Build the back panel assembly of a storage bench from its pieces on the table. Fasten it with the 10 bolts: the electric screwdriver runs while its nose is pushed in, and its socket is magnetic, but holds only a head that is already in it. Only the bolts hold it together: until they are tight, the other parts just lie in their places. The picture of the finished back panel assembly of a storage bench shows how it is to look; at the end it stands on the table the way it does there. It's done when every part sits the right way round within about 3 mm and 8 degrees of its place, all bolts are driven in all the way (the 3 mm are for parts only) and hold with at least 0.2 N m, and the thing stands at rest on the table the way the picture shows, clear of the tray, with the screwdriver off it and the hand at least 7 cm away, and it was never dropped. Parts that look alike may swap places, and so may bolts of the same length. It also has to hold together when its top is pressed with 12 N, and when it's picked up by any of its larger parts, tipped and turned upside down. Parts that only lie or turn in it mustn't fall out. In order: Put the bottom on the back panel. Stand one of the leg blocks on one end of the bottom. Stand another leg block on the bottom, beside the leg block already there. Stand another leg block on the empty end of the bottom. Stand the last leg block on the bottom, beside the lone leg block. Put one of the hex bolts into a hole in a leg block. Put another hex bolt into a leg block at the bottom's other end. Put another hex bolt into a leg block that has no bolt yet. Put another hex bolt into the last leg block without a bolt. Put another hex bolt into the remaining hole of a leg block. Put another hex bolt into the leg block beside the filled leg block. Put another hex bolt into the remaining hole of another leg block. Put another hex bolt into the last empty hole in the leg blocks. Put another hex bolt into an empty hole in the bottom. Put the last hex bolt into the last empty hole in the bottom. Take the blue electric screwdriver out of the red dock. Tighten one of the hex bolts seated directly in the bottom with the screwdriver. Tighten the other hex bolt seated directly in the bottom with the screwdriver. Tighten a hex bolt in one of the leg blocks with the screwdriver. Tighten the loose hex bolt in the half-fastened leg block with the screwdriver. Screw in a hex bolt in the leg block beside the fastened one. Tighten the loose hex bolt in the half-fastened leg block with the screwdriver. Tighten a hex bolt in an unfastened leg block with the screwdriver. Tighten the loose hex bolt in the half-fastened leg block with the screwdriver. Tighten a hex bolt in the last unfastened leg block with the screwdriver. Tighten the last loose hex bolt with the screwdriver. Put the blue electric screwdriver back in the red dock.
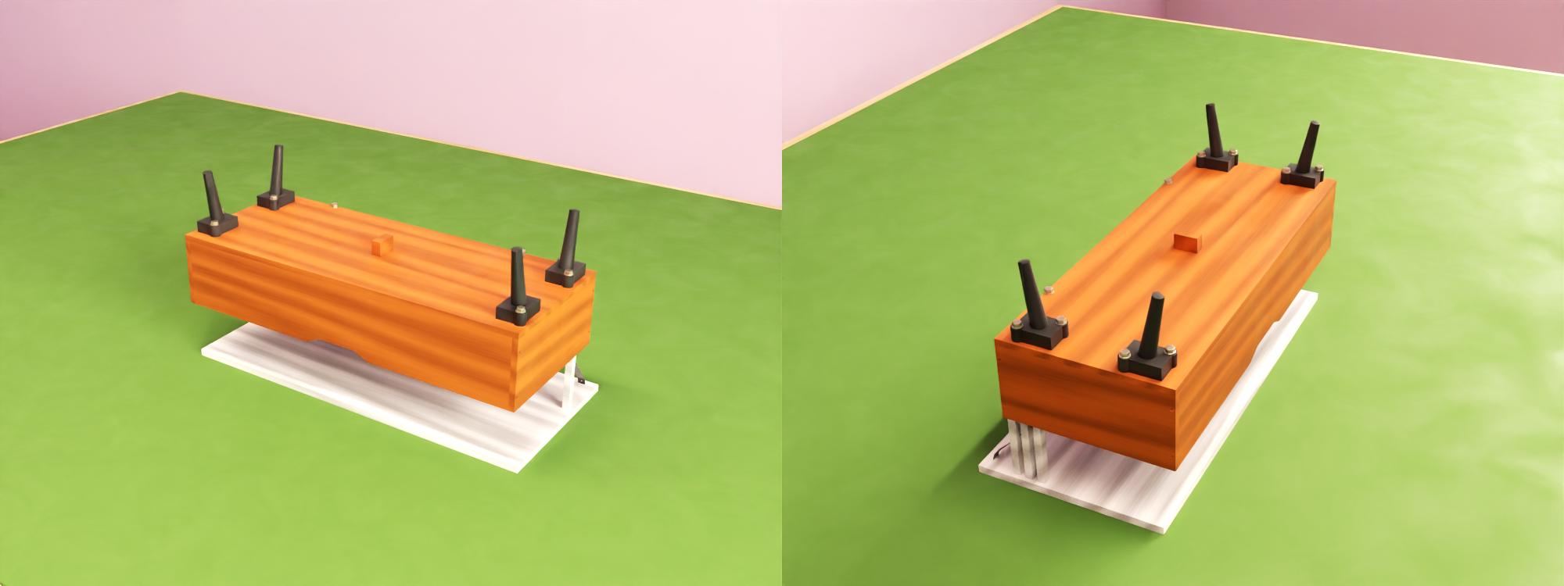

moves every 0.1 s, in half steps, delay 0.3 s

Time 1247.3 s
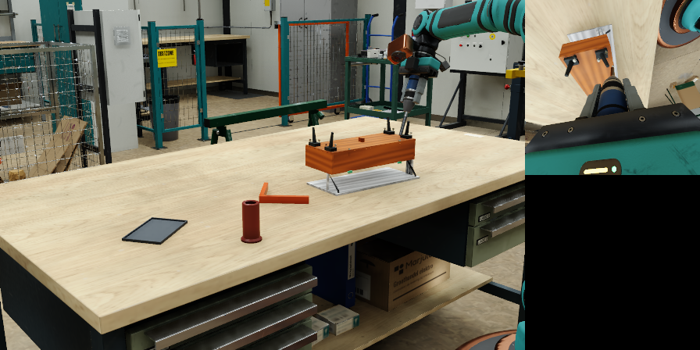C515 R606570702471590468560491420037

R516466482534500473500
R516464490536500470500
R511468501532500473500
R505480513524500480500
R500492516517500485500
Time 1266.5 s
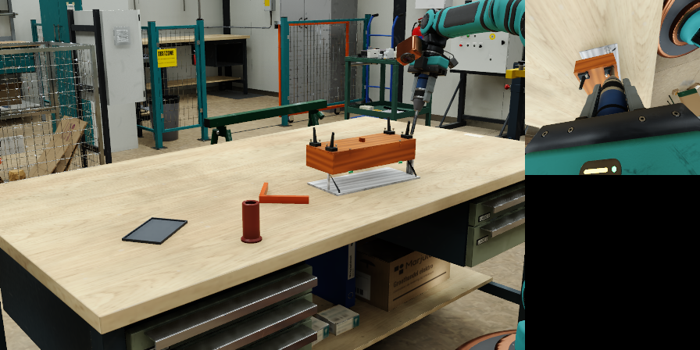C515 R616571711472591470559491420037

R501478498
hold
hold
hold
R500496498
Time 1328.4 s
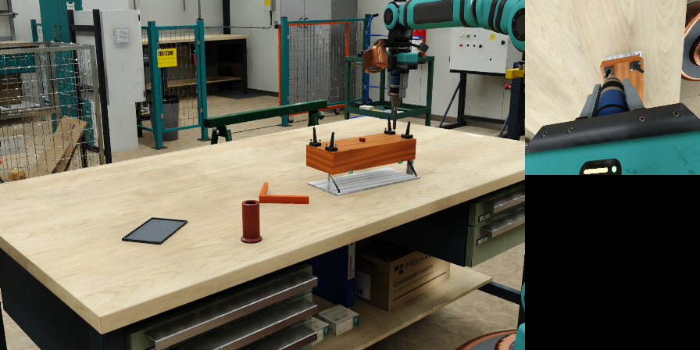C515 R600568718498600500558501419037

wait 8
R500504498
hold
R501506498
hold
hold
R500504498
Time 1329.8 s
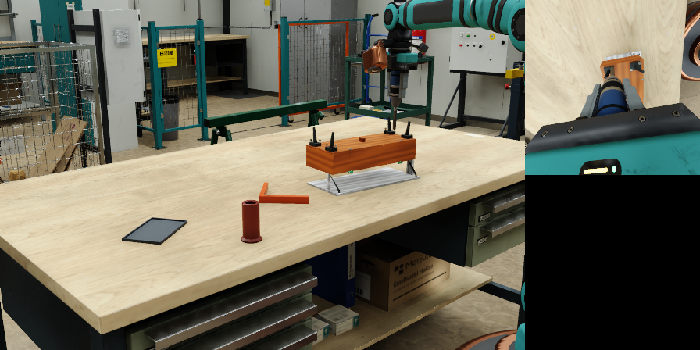C515 R600568718498600500558501419037

R500504498500500500500
hold
R500504498
hold
R500506498
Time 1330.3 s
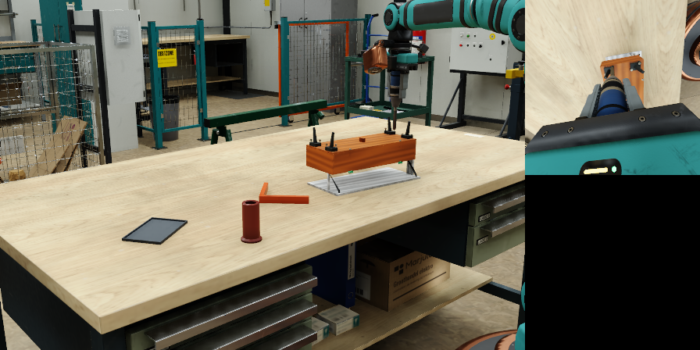C515 R600569718498600500558501419037

hold
hold
hold
hold
hold
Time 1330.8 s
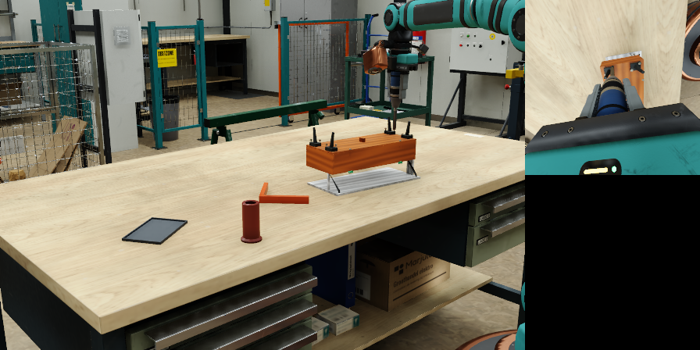C515 R600569718498600500558501419037

R500504498
hold
hold
R500504498
hold
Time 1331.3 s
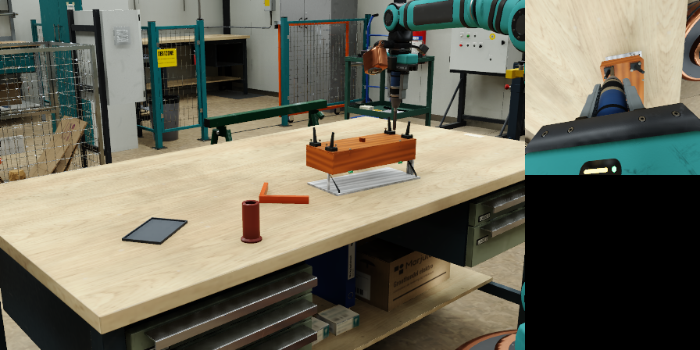C515 R600569718498600500558501419037

hold
R501504498
hold
hold
R500504498
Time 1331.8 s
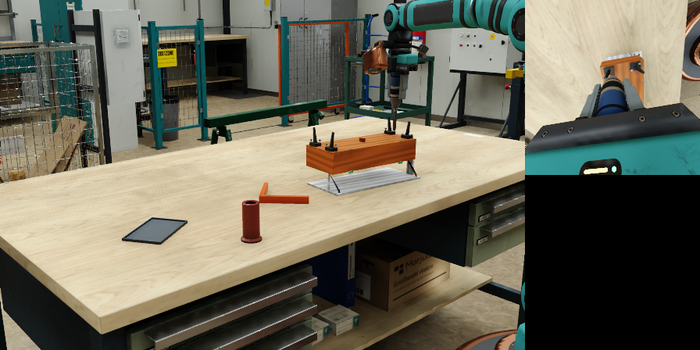C515 R600569718498600500558501419037

hold
R500506498
hold
hold
hold
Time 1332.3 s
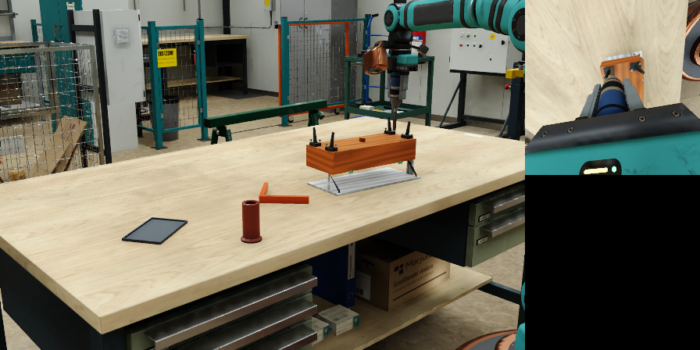C515 R600570718498600500558501419037

hold
hold
R500506498
hold
hold
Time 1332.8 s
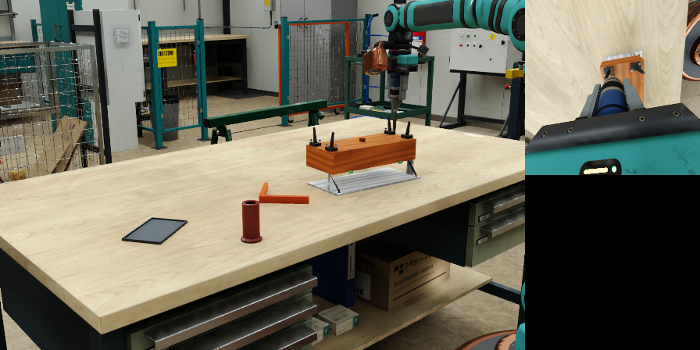C515 R600570718498600500558501419037

hold
hold
hold
hold
R500506498
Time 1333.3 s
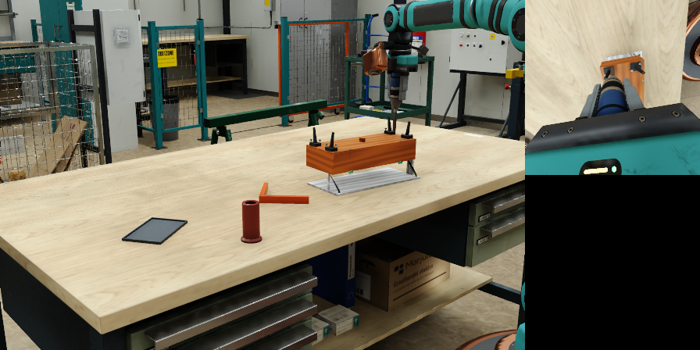C515 R600570718498600500558501419037

hold
hold
hold
hold
hold
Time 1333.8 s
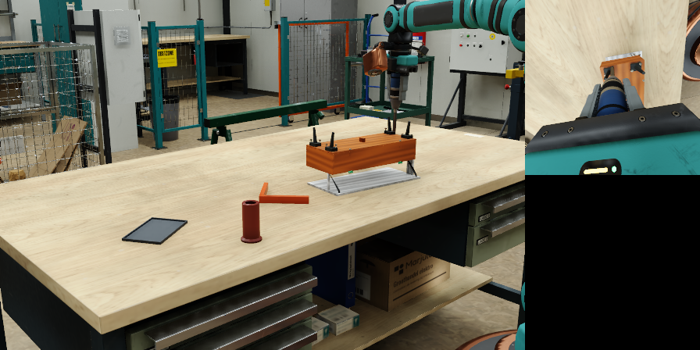C515 R600570718498600500558501419037

hold
hold
hold
hold
hold
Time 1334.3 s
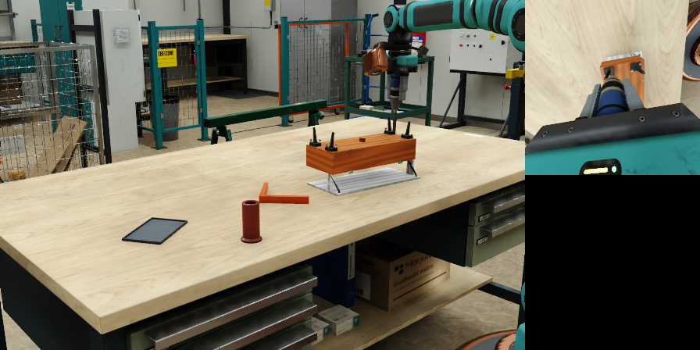C515 R600570718498600500558501419037

hold
hold
hold
hold
R499500496502500500500
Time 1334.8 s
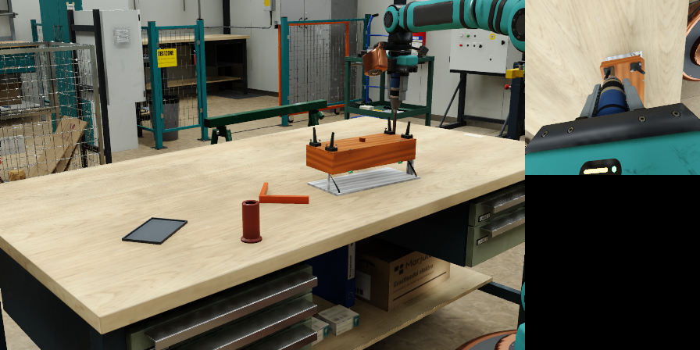C515 R600570718498600500558501419037

R496496493505500497500
R490496484512500491500
R484498477517500485500
R479502472522500482500
R478502470524500481500
R478506470524500480500
R479506472522500482500
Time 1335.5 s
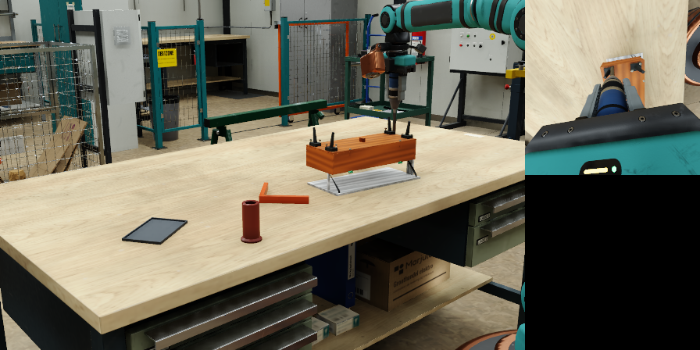C515 R598570716505599509558504419037

R481506474518500483500
R484504477515500486500
R489496482508500492500
R493488487503500497500
R499480494
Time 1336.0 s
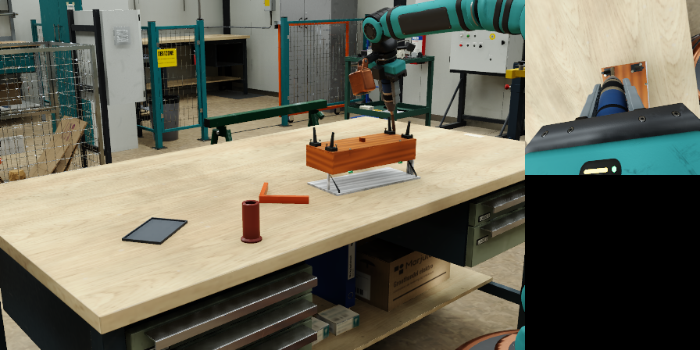C515 R593571710524592531559511420037

R499478496
hold
R500490498
hold
hold
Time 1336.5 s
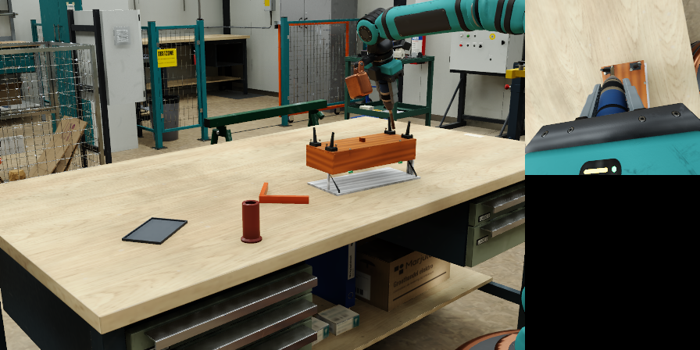C515 R592568709525591532560512420037

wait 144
R501488498
R501476498
R501454498497500503500
R501432498491500506500
R502412500485500512500
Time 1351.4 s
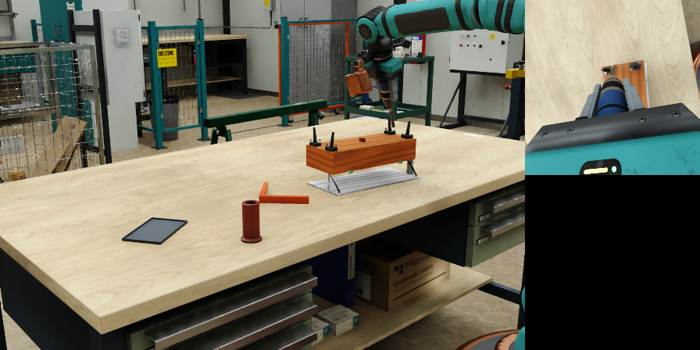C515 R592567709525591532560512421037

R503400505479500516500
R502406514480500518500
R499422521482500517500
R497456530485500514500
R495490536485500512500
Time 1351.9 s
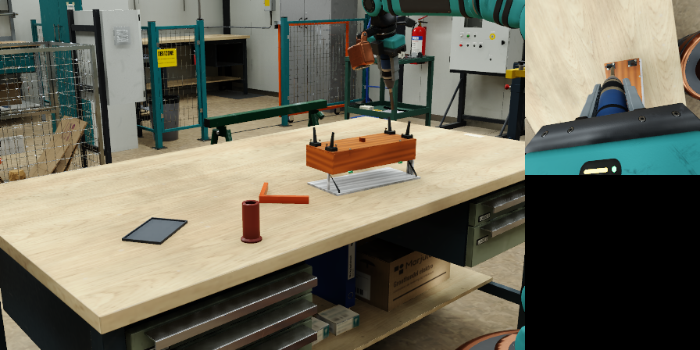C515 R592549710516596521559508420037

R496532540483500515500
R496564540480500518500
R500578533482500517500
R502574522485500512500
R504558509490500509500
